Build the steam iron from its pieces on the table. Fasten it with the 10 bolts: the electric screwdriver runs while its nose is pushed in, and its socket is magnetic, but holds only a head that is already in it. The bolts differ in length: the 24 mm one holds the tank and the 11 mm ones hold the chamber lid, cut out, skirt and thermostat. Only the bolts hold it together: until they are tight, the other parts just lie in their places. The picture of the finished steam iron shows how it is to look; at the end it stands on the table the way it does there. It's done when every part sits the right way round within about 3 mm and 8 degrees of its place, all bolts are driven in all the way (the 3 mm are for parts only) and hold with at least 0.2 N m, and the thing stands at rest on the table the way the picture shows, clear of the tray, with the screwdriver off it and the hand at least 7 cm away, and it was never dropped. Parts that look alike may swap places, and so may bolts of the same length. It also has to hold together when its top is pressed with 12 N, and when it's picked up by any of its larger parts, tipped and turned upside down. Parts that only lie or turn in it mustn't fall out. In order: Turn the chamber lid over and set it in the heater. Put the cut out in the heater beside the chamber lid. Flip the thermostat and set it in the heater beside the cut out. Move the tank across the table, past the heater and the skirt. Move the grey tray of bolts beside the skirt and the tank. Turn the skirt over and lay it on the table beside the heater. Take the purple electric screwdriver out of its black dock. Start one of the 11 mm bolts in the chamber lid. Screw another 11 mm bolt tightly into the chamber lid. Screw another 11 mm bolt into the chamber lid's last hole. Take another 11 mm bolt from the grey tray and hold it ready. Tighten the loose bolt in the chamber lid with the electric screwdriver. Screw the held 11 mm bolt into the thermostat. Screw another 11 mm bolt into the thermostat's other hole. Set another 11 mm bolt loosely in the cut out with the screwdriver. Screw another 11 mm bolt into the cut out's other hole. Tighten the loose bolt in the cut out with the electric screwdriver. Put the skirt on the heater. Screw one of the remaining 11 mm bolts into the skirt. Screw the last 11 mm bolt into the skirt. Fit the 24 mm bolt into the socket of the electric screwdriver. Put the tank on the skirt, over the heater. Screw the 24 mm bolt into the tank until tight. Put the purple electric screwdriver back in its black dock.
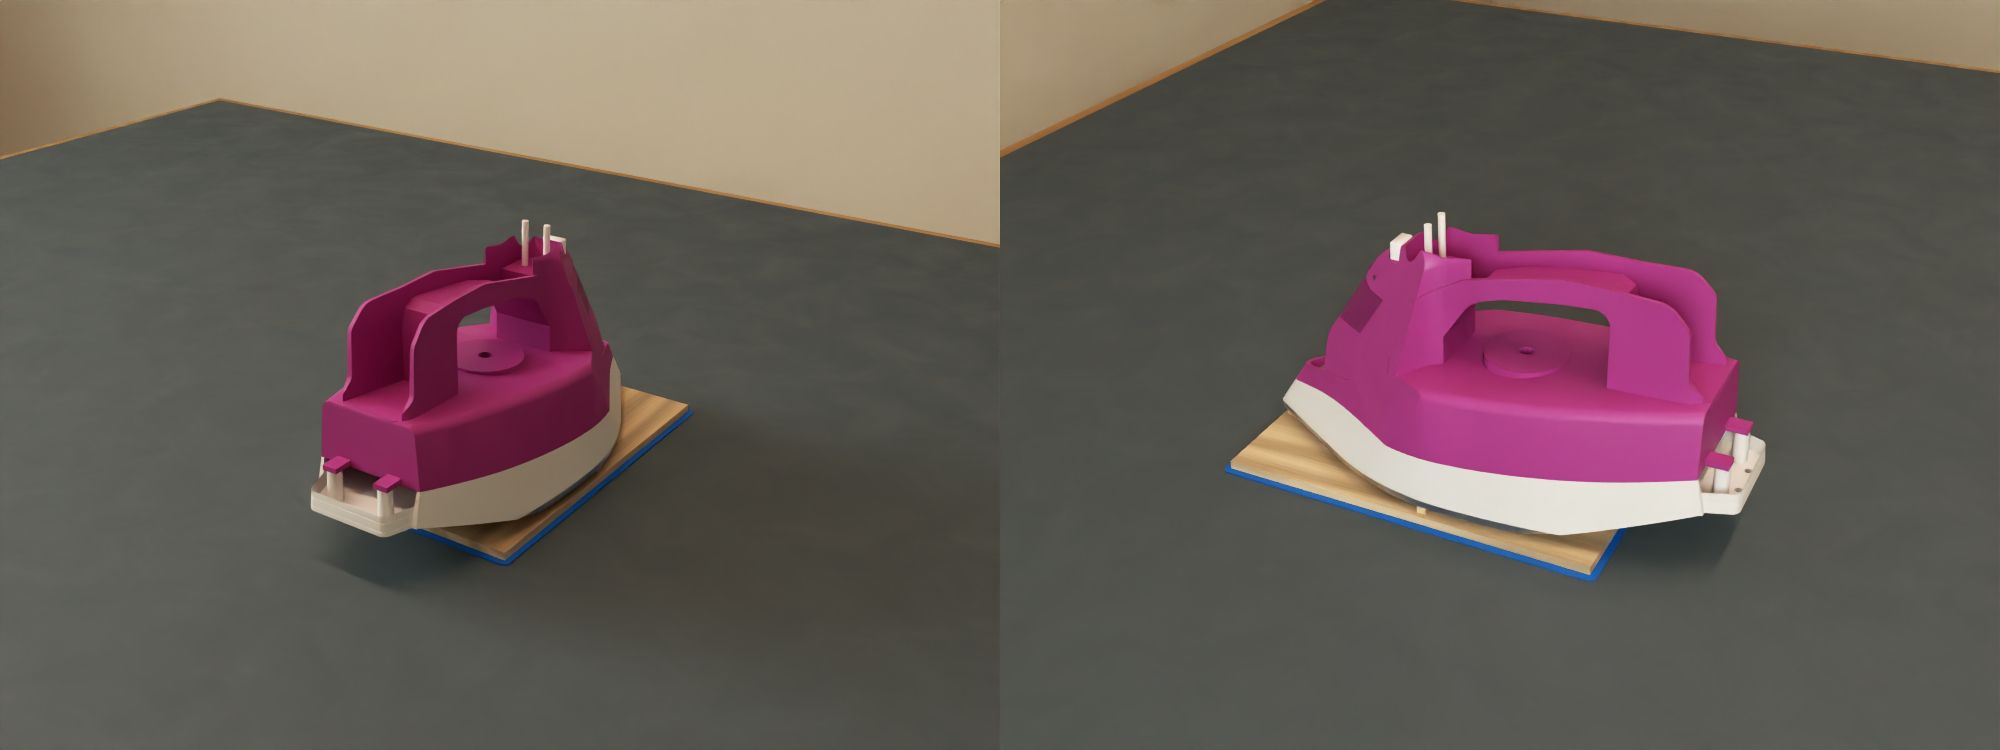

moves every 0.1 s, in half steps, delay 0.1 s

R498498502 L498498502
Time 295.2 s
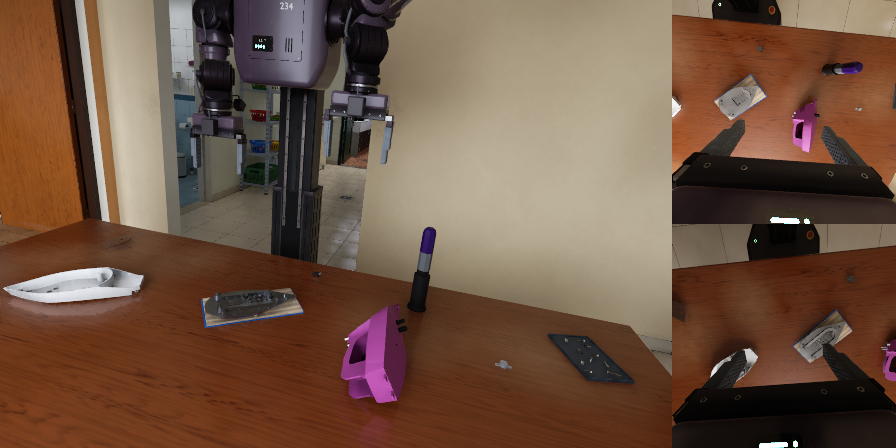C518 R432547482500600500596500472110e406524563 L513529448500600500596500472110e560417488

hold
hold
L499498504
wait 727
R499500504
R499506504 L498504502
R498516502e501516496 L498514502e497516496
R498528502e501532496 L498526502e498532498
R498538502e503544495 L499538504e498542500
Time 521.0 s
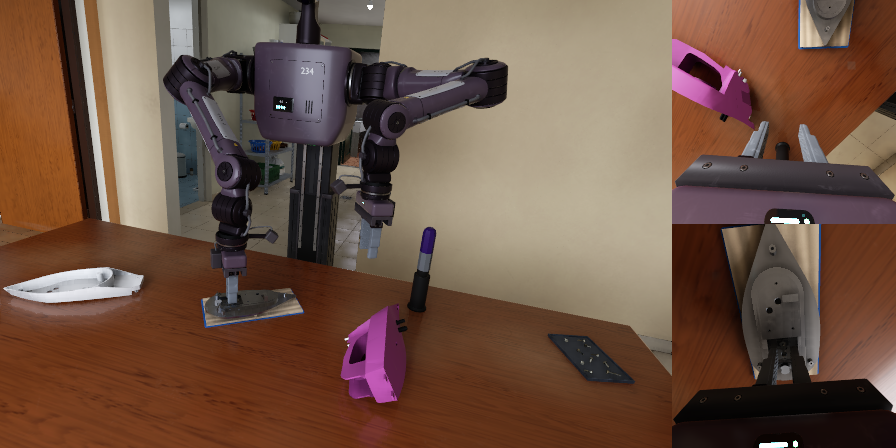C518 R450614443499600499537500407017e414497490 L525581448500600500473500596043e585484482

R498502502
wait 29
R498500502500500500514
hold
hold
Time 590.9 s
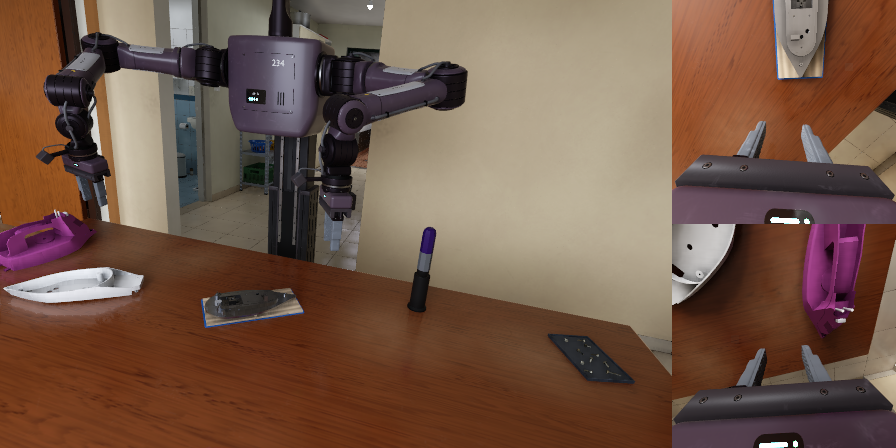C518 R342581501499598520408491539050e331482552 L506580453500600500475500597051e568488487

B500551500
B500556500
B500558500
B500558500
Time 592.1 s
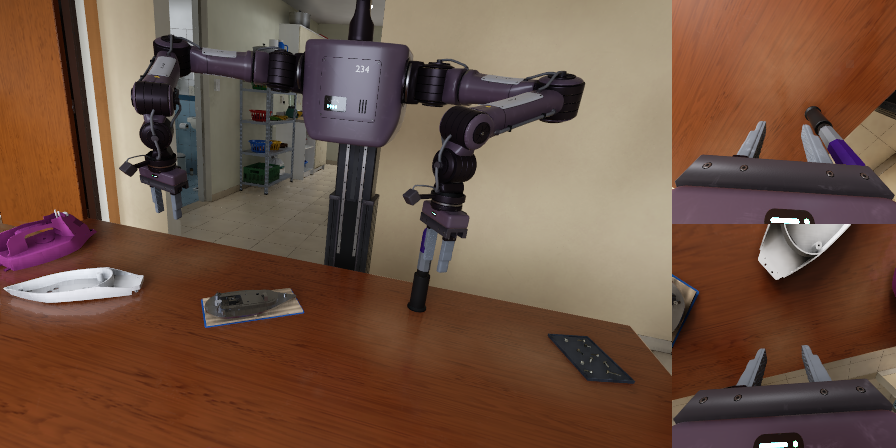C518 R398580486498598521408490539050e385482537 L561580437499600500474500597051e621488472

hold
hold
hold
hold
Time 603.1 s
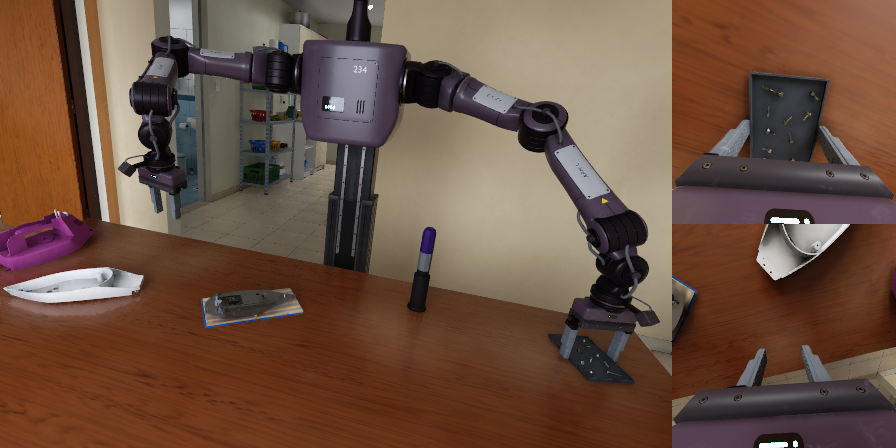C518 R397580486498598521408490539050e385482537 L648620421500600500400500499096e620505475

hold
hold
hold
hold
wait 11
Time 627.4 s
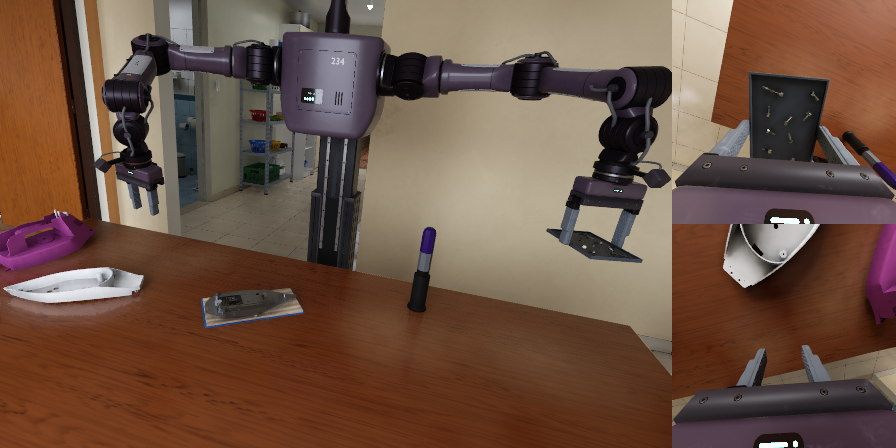C518 R378580491498598521408490539050e368482542 L629557425500600500400500499096e617477496

B500441500
B500437500
B500435499
B500433499
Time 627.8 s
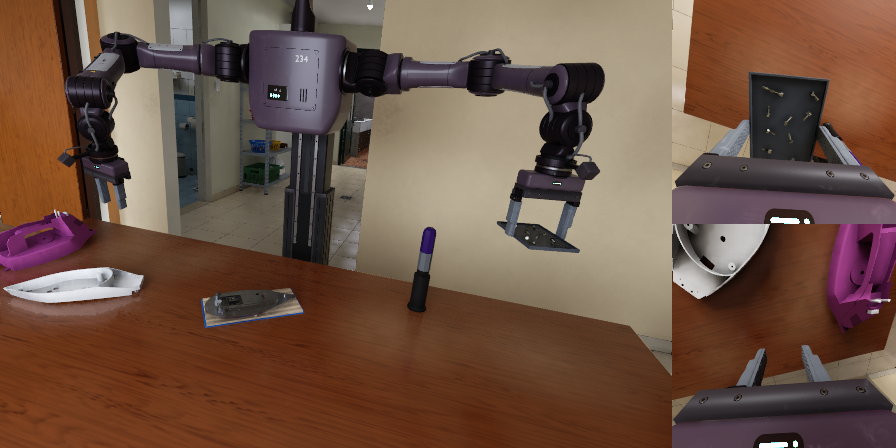C518 R353580498498598521408490539050e344482549 L604558432500600501400500499096e593477502

B500432500
B500432500
B500434500
B500436500
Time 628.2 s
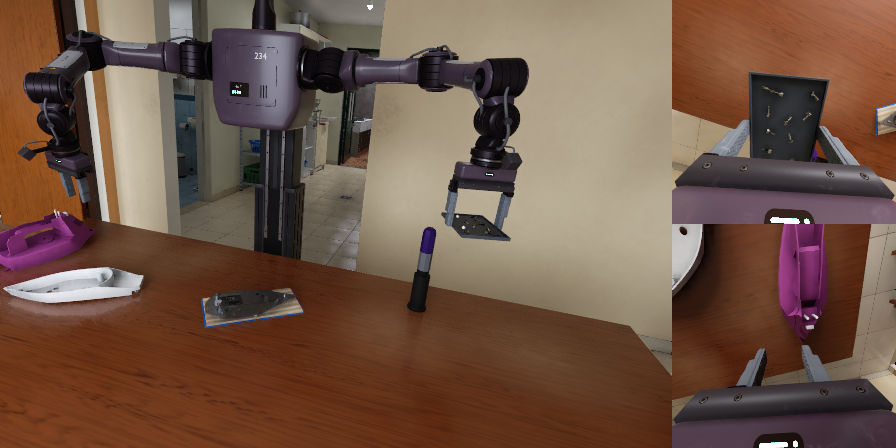C518 R324580507498598521408490539050e315482557 L575557440500600501400500500096e564477510

B501439500
B501444500
B500450500
B500456500
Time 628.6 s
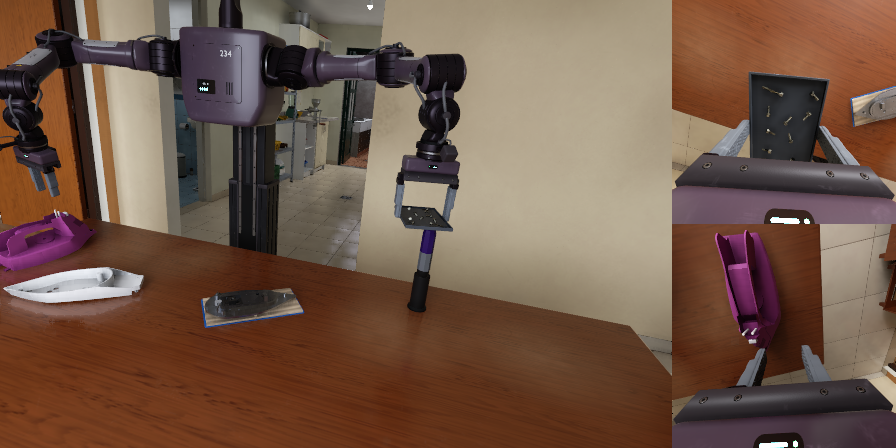C518 R299580514498598521408490539050e289482564 L550557448500600501400500500096e538477517

B500462500
B500469500
B500478500
B500486500
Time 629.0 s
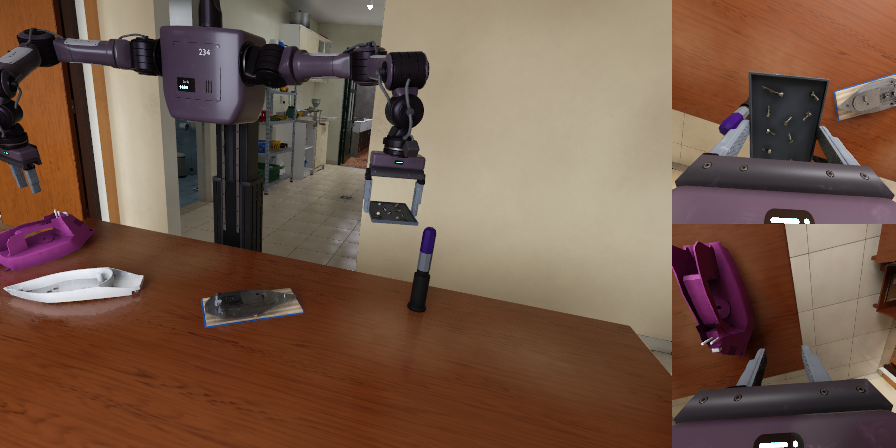C518 R284580518499598520408491539050e273482569 L534557452500600500400500500096e521477522

hold
hold
hold
hold
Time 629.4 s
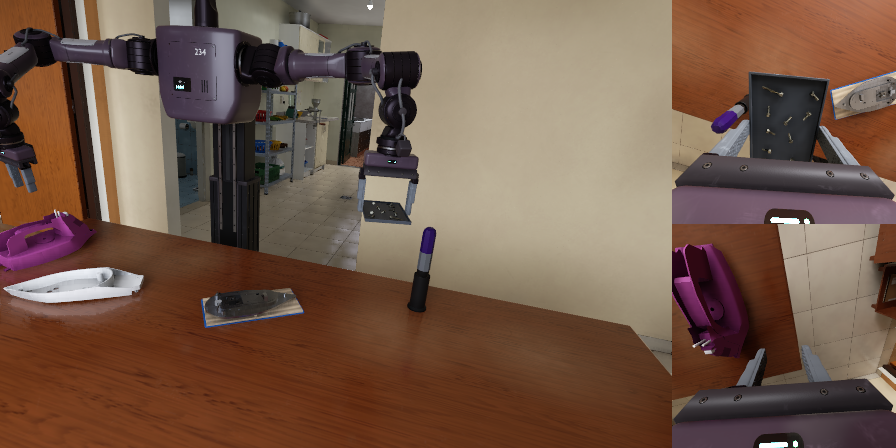C518 R282580519498598521408490539050e269482570 L533558452500600501400500500096e518477523

hold
hold
hold
hold
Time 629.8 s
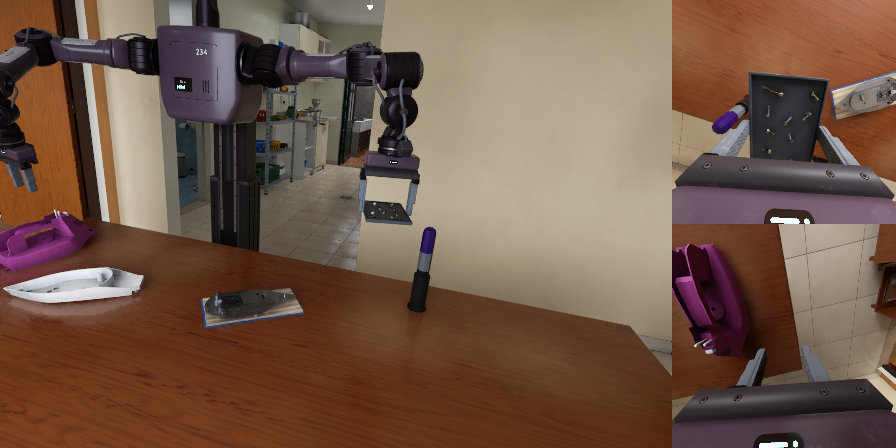C518 R282580519498598521408490539050e269482570 L533557452500600500400500500096e518477523

hold
hold
hold
hold
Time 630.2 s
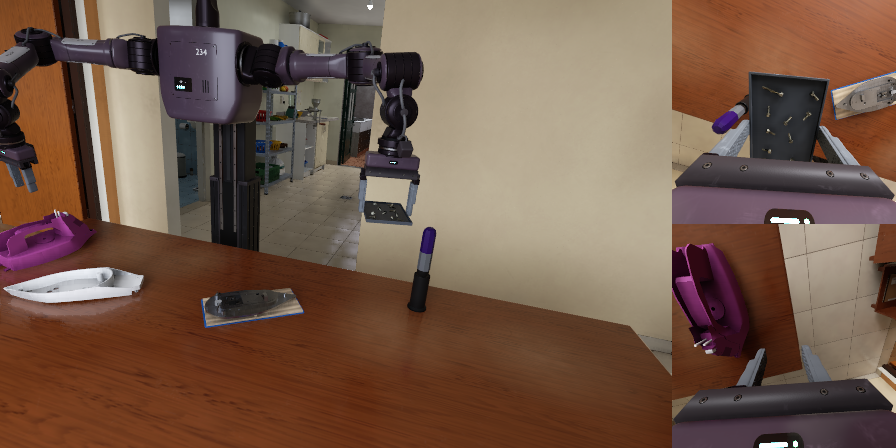C518 R282580519498598521408490539050e269482570 L533558452500600501400500499096e518477523

hold
hold
hold
hold
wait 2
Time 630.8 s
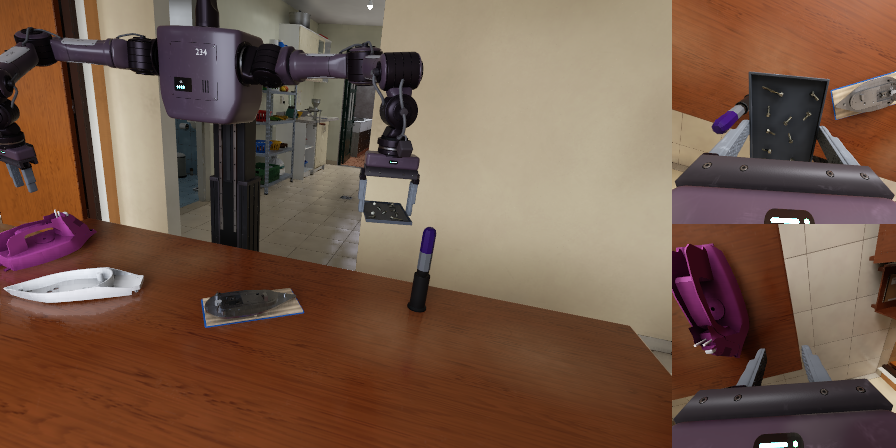C518 R282580519498598521408490539050e269482570 L533558452500600501400500499096e518477523

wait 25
L493492505
L473498512
L450506519
L429512524
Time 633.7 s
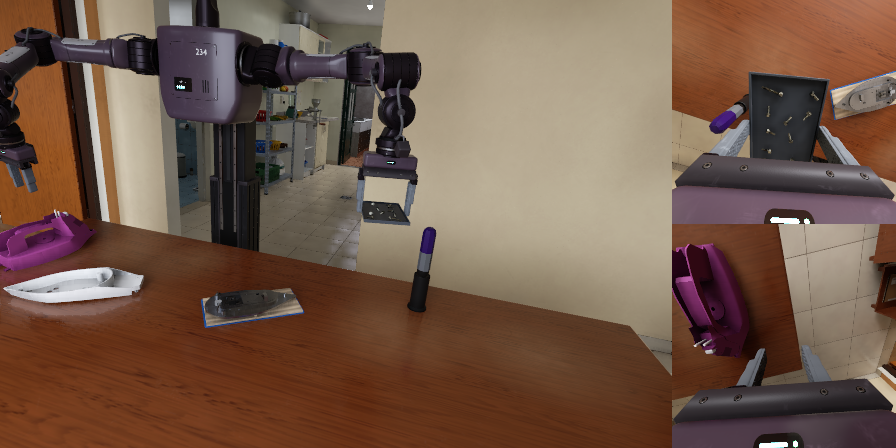C518 R282580519498598521408490539050e269482570 L531558453500600501400500499096e519478524

L413516529
L406520532500500502500
L404522532
L404522532
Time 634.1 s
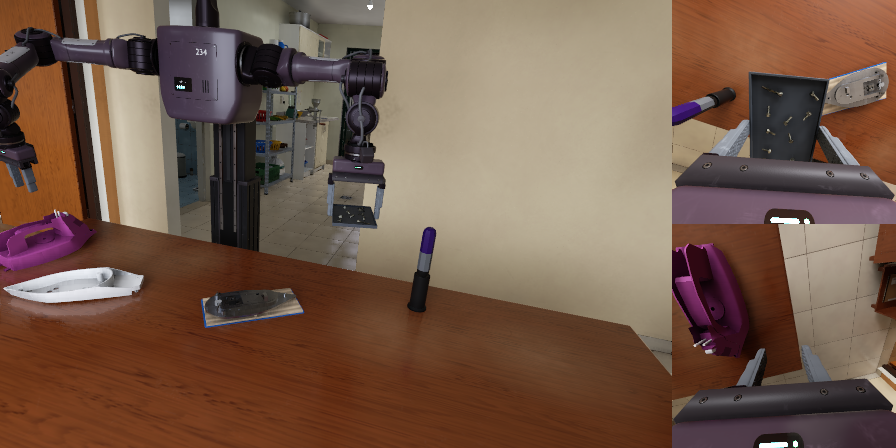C518 R282580519498598521408490539050e269482570 L513563458500600500400500499096e521481530

L404522532
L404520532498502502500
L404520532
L404520532500500502500
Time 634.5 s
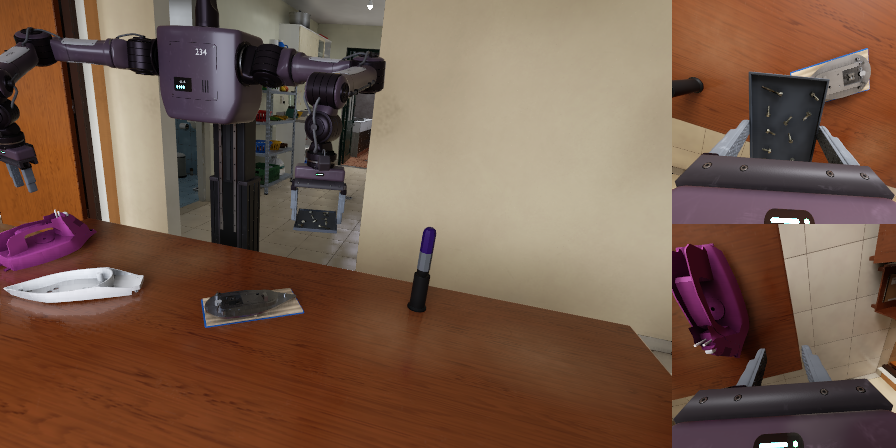C518 R282580519498598521408490539050e269482570 L492570465499600500400499500096e521482530

L404522532
L403524530
L402524532
L402522532
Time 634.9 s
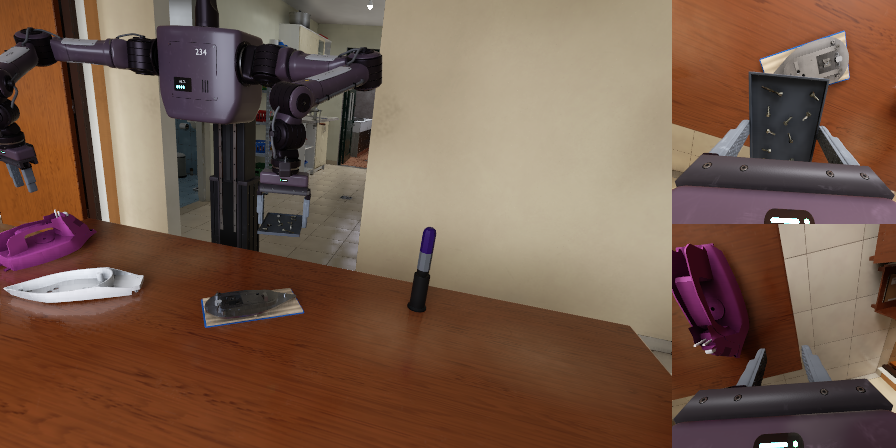C518 R282580519498598521408490539050e269482570 L471577471499600500400499499096e518479522

L404520532498500502500e461506439
L404520532
L404522534
L404522532
